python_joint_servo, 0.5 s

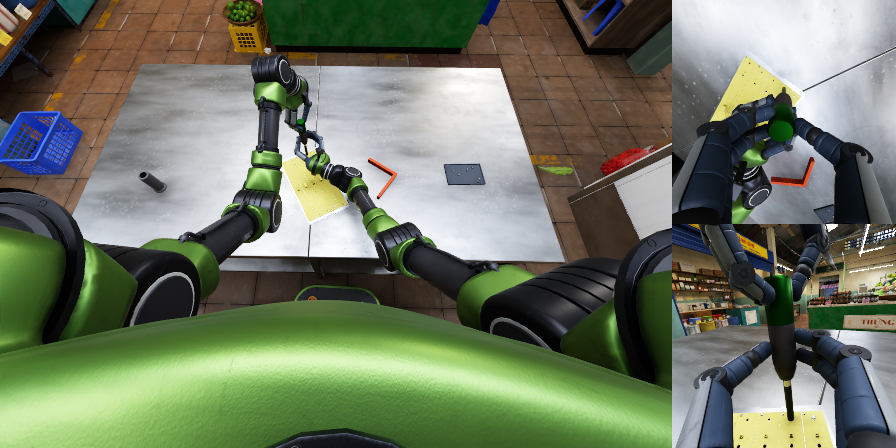R joints -24 24 45 114 -53 -37, 690 154 884, 85 50 13, 51 -86 1, 23, tips 0 -21 144, 12 19 145, -12 19 145. L joints -3 33 85 17 -81 156, 701 160 945, 1 0 -100, 87 -49 0, 19, tips 0 17 142, 12 -18 145, -12 -19 145. Torso joints 597. Base. Camera 90 4 1577, 36 2 -93, 6 -100 0
right.servo_j([-0.418, 0.427, 0.781, 1.994, -0.924, -0.641])
right.gripper.move(0.023)
right.move_thumb(0.000, -0.021, 0.144)
right.move_index(0.012, 0.019, 0.145)
right.move_middle(-0.012, 0.019, 0.145)
left.servo_j([-0.049, 0.573, 1.481, 0.291, -1.411, 2.725])
left.gripper.move(0.019)
left.move_thumb(0.000, 0.017, 0.142)
left.move_index(0.012, -0.018, 0.145)
left.move_middle(-0.012, -0.019, 0.145)
torso.move(0.597)
base.move(0.000, 0.000, 0.000)

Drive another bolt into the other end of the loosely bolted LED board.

right.servo_j([-0.418, 0.428, 0.779, 1.995, -0.923, -0.641])
right.gripper.move(0.040)
right.move_thumb(0.000, -0.030, 0.144)
right.move_index(0.012, 0.028, 0.146)
right.move_middle(-0.012, 0.028, 0.146)
left.servo_j([-0.048, 0.570, 1.480, 0.291, -1.408, 2.724])
left.gripper.move(0.004)
left.move_thumb(0.000, -0.007, 0.131)
left.move_index(0.012, 0.001, 0.138)
left.move_middle(-0.012, 0.003, 0.136)
